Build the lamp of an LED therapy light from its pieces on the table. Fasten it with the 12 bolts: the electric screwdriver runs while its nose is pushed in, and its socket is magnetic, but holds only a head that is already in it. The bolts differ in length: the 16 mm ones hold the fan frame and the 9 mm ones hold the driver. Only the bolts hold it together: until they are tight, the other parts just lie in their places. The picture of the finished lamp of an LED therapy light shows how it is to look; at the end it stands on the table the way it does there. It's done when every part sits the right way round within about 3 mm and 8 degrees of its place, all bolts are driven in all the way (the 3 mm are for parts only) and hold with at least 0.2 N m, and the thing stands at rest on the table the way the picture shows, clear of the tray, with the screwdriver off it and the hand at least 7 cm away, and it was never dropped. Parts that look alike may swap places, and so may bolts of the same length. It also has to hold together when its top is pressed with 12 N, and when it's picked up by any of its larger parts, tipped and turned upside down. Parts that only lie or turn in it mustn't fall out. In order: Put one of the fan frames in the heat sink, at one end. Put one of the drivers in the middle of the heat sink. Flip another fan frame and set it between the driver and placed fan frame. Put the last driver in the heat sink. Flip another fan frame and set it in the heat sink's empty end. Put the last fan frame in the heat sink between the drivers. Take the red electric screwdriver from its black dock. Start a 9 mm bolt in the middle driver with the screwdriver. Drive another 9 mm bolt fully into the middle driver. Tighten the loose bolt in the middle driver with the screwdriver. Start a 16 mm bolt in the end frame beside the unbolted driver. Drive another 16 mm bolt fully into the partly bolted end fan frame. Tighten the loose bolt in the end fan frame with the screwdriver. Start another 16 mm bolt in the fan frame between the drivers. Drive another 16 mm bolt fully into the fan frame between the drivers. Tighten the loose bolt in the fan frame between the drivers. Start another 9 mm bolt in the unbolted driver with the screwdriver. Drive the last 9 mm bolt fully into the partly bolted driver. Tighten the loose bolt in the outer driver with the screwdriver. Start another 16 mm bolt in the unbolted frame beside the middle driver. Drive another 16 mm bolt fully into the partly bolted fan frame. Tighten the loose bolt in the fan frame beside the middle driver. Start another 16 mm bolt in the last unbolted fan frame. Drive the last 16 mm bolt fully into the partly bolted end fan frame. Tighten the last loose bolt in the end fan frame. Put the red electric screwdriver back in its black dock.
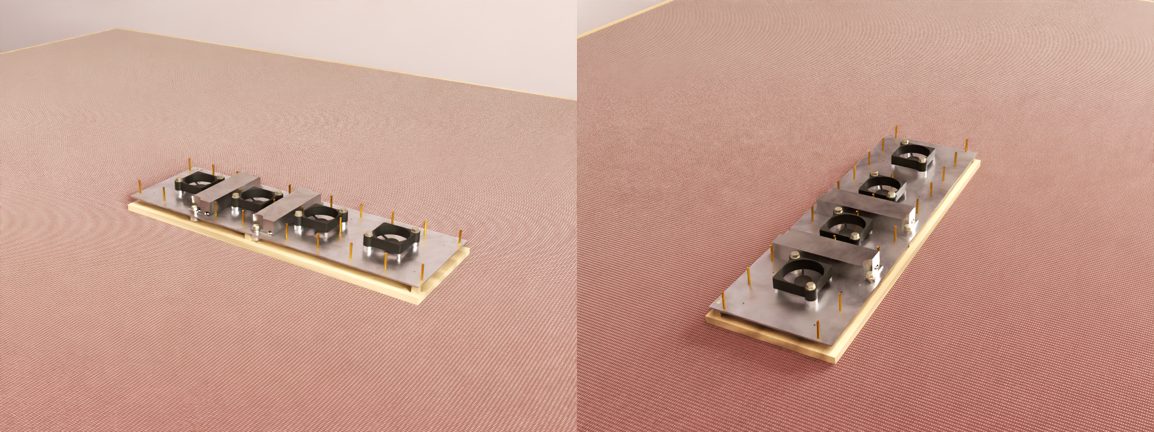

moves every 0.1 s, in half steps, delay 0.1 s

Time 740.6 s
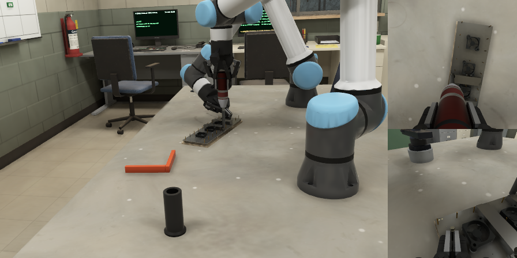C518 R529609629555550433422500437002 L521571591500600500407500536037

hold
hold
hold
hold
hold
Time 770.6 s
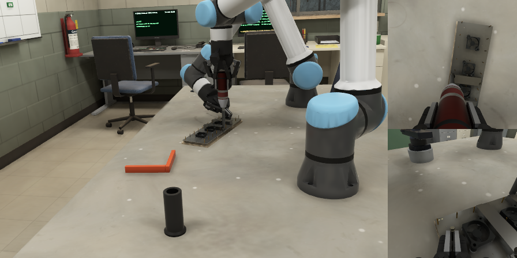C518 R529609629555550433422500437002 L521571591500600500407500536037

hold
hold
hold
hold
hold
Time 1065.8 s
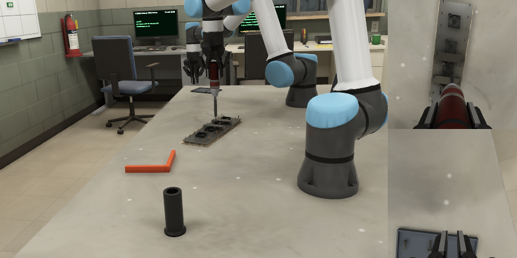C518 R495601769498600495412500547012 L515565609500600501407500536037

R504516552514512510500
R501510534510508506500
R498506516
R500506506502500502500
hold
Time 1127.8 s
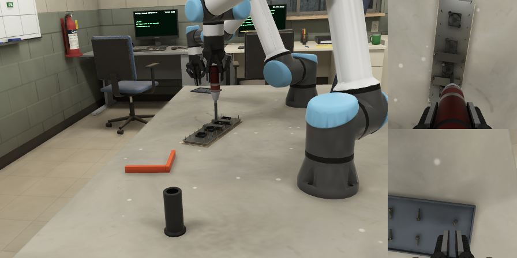C518 R499605782504600497414505550007 L515568609500600501407500536037

R500498502506526504500
R500498502504516502500
hold
R500502502500502502500
hold
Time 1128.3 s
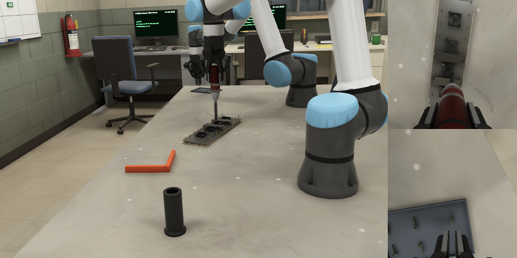C518 R499605782501600501427500569007 L515568609500600501407500536037

R502500500500500500500
hold
R500500500
hold
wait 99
R500502498500502500500
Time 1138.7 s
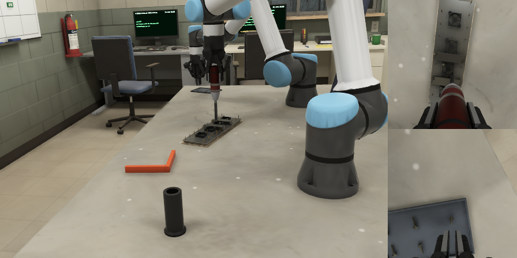C518 R499605783501600501427500569007 L515568609500600501407500536037

R500506498500504500500
R502512498500508500500
R502518500500510500500
R502518500500508500500
R500518500500506500500
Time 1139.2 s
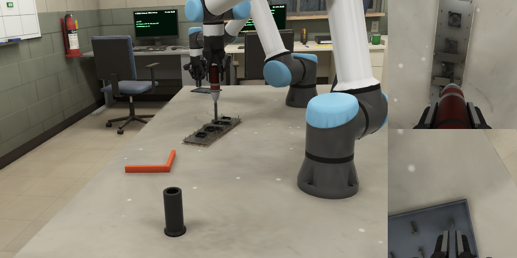C518 R500608782501600501432500573007 L515568609500600501407500536037

R500514500500504500500
R500512498
R500508500
R500508500
R500506500
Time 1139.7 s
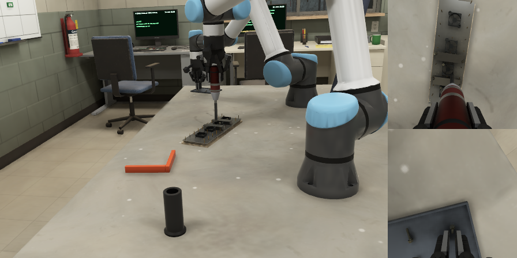C518 R500611782501600501433500574007 L515568609500600501407500536037

R500504500
R500504500
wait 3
R500502500
hold
hold
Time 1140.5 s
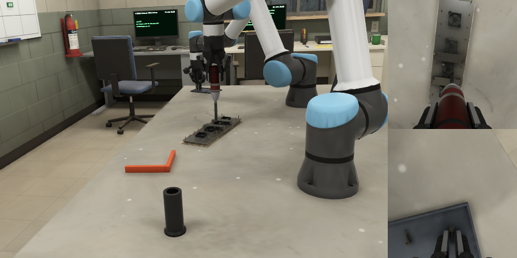C518 R500612782501600501433500574007 L515568609500600501407500536037

hold
hold
hold
hold
hold
R500502500500500500497
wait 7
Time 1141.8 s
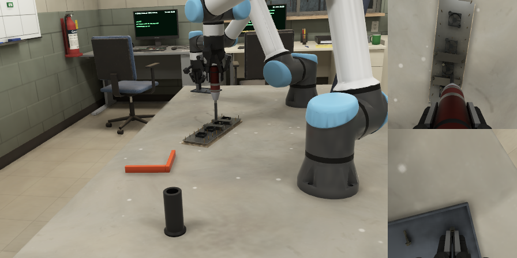C518 R500612782501600501433500574002 L515568609500600501407500536037

hold
hold
hold
hold
hold
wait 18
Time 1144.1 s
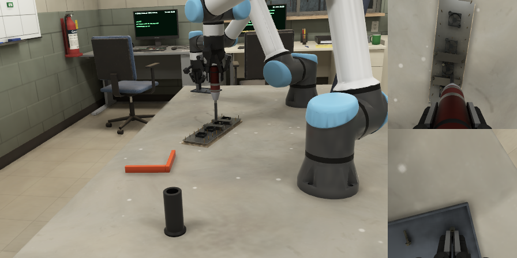C518 R500612782501600501433500574002 L515568609500600501407500536037

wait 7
R500500500 L500504500
R500498500 L500508498
R500492500 L500510498
R500478502
R500466502
R502460502 L502508498
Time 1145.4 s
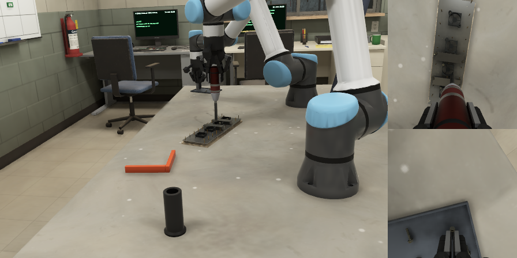C518 R500609782501600501433500574002 L515569609500600501407500536037

R504458500
R502454498
R498450496
R496448496 L500506498
R494446496
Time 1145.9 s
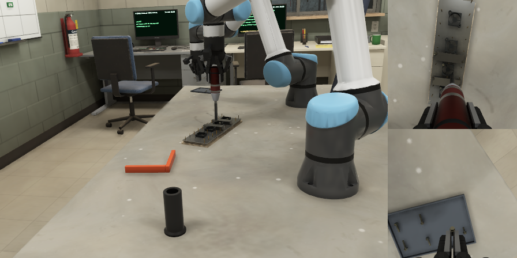C518 R500598782501600501433500574002 L515569609500600501407499536037

R486452490500496498500
R475460481498492496500 L502508500
R461470465496488494500
R447474452496484492500 L500506500
R434476440496482490500 L500506500
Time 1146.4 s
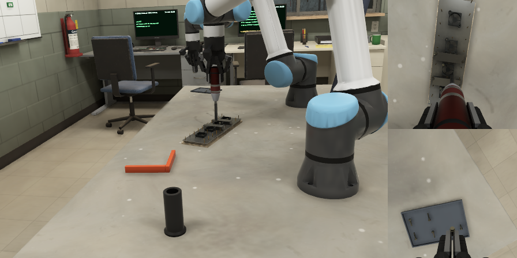C518 R494586777503600500429502571002 L515569609499600501407499536037

R428474430494478488500
R428474422492476488500
R434476420492478490500 L500508498
R438476424492478490500
R440478428492476490500
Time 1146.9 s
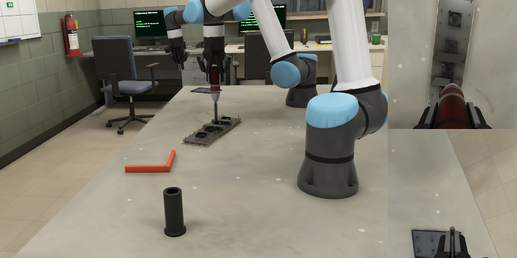C518 R475579756514599496416514553002 L515570609500600501407499536037

R442482428490476490500
R444486430490478490500 L500508500
R444488430488478490500
R448488434488478490500
R454492431488478490500
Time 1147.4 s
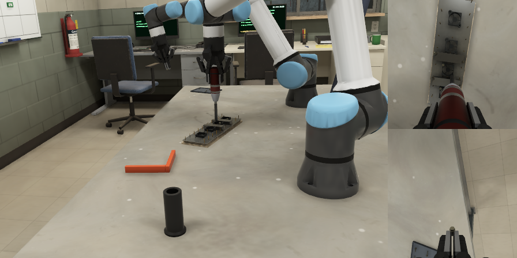C518 R459574736525597492409526532002 L515570609500600500407500536037

R460494425488478490500
R466496423488478492500
R472498427488478492500
R476498427486478490500
R478496427486480490500 L500508500
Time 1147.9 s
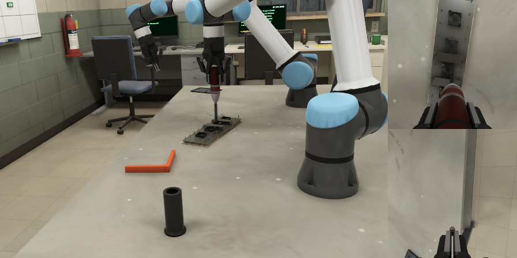C518 R450572718533594488407535511002 L515570609500600500407500536037

R484494424486480492500
R490496428486480492500
R494500426484478492500
R496504426484480492500 L500508498
R496504424484480492500
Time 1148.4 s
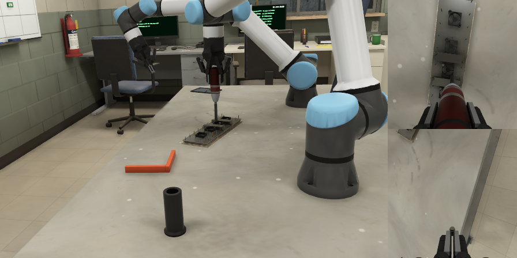C518 R446571698543589484410541487002 L515570609500600500407500536037

R498506424484480490500 L502506498
R506508426484480490500
R514510428482482493500
R516508429482482495500 L500506500
R520510427482482495500
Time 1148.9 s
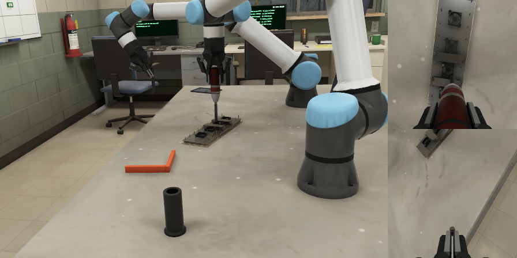C518 R448573677553583481417544465002 L515570609499600501407499536037

R524512425482480493500
R528514423482482493500 L500506500
R532516423482482493500
R536516425480482495500
R540518427480484495500 L498508498
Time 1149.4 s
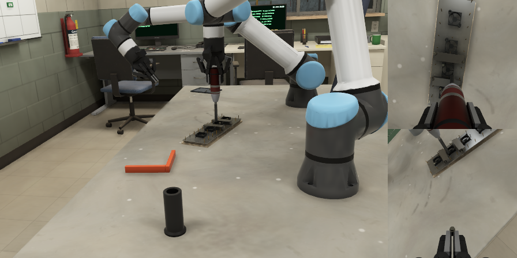C518 R456577655562575477430541442002 L515570609500600500407500536037

R544518429480484495500
R546520431480484495500 L500506498
R550520428480484495500
R554524428480484495500
R558524428478486497500 L500508498
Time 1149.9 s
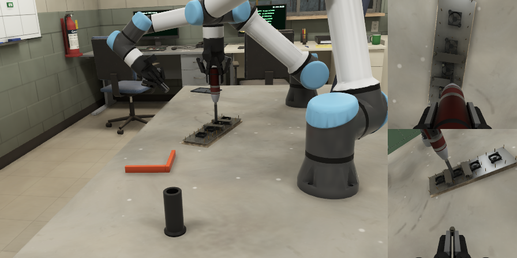C518 R469582635570567474442531424002 L515570609500600501407500536037

R564524430478486497500 L500508500
R570524430478486495500
R570526432478488495500
R572528434478488497500
R578530436478488497500
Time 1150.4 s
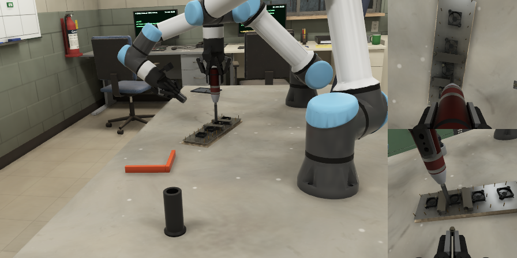C518 R486589617576558471453518413002 L515571609500600501407500536037

R582528436478488497500 L500506498
R574526444482490499500
R561524454486492498500
R539524469490496498500
R521526481492498498500
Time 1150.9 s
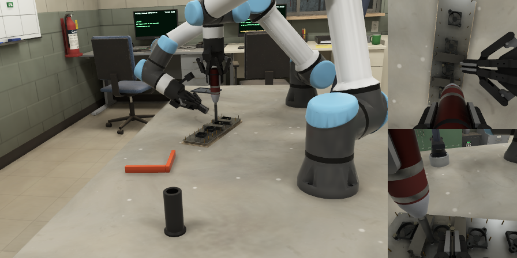C518 R507597601581550470464503407002 L515571609500600501407500536037

R508526492496500500500
R502526498
R498524500
R498518500
R498512498
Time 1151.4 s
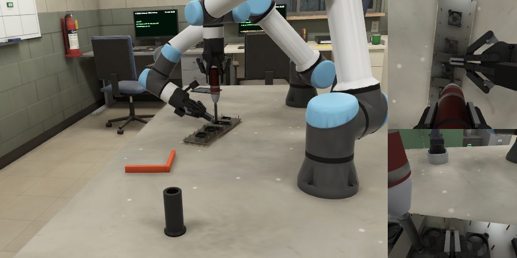C518 R509603599581549469464500407002 L515571609500600501407500536037

R498508498
R498506500
R498504500
hold
R500504500
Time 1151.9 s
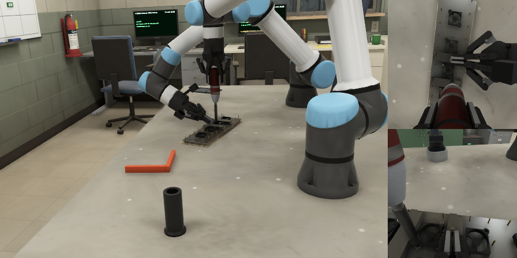C518 R508605599581549469464500407002 L515571609500600501407500536037

hold
R500504502
R498506502
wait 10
L500504500
L500498500
L502488498
L502480498
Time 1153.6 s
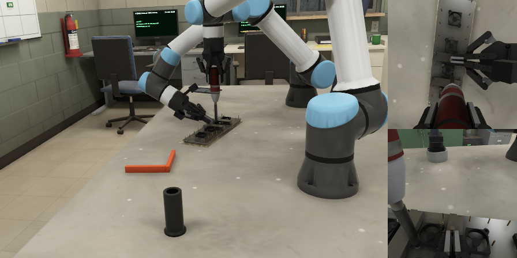C518 R508605599582549469464500407002 L515570609500600501407500536037

L500478498
L500482496
L503490482
L509494468
L511496462
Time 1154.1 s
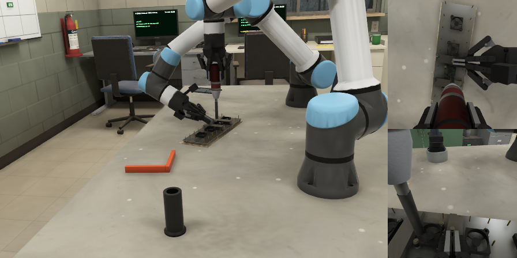C518 R508605599582549469464500407002 L516566605500600501407500536037

L511498464
L507500474
L504500488
L502502496
L500504500
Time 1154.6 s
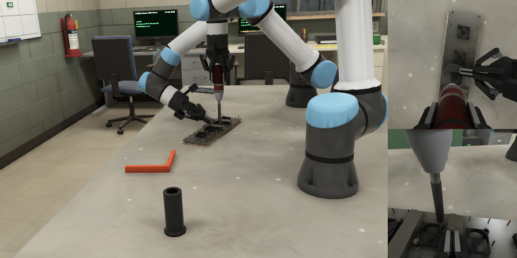C518 R508605599582549469464500407002 L518567599500600500407500536037

L500506500
L500506500
hold
hold
L500506498
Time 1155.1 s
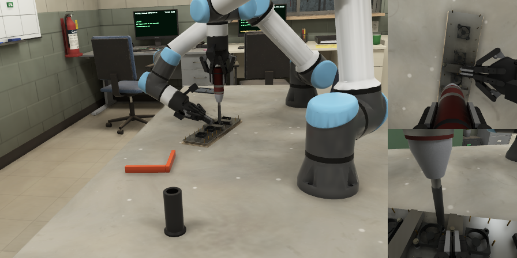C518 R508605599582549469464500407002 L518568599500600501407500536037

L500512498
L500514498
L500512500
hold
L500510498
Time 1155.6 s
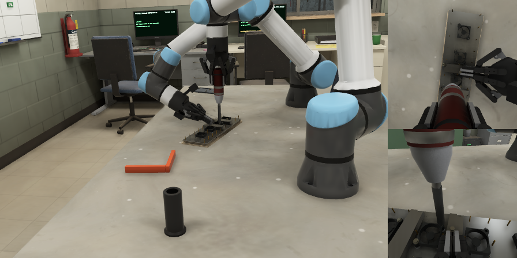C518 R508605599582549469464500407002 L518569599500600501407500536037

hold
hold
L502512498
hold
L502508500
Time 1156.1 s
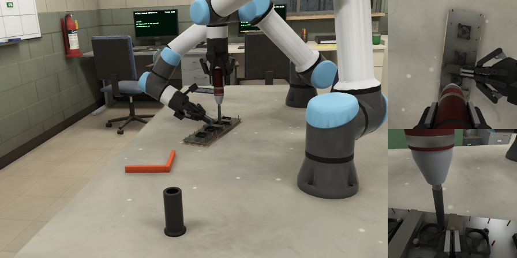C518 R508605599582549469464500407002 L518570599500600501407500536036

hold
L500508500
hold
hold
L500508498
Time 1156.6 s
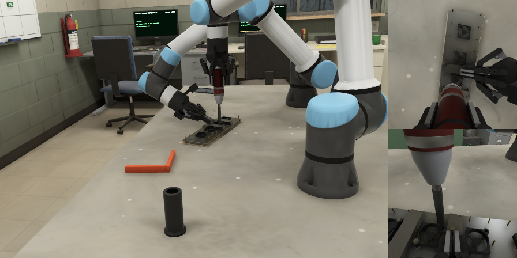C518 R508605599582549469464500407002 L518570599500600501407500536036

hold
hold
hold
hold
hold
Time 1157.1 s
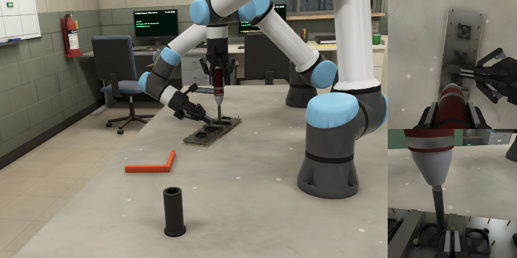C518 R508605599582549469464500407002 L518570599500600501407500536036

L500510500
hold
hold
hold
hold
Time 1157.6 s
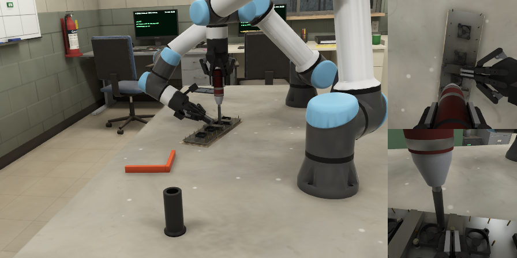C518 R508605599582549469464500407002 L518570600500600501407500536036

hold
L502508498
hold
hold
hold
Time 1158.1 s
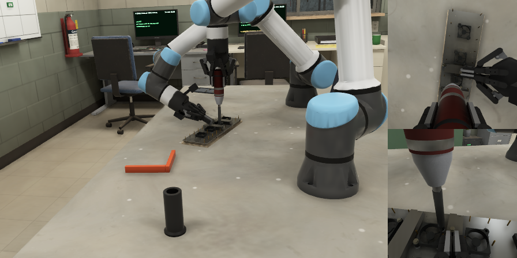C518 R508605599582549469464500407002 L518570599500600501407500536036

hold
L500508498
hold
L500508500
L500508500
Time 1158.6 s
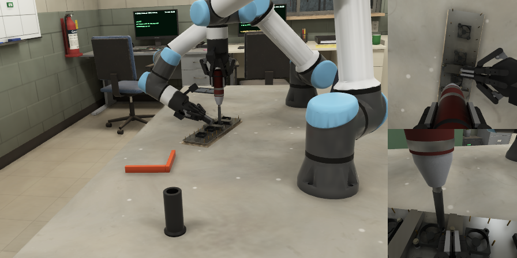C518 R508605599582549469464500407002 L518571599500600501407500536036

hold
hold
L500508498
hold
hold
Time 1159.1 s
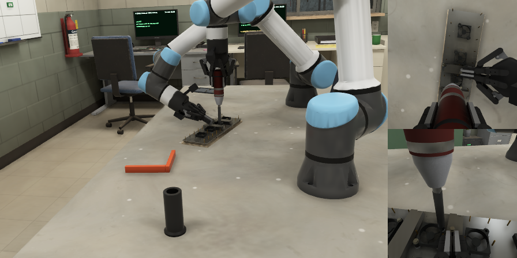C518 R508605599582549469464500407002 L518571599500600501407500536036

hold
hold
hold
hold
hold
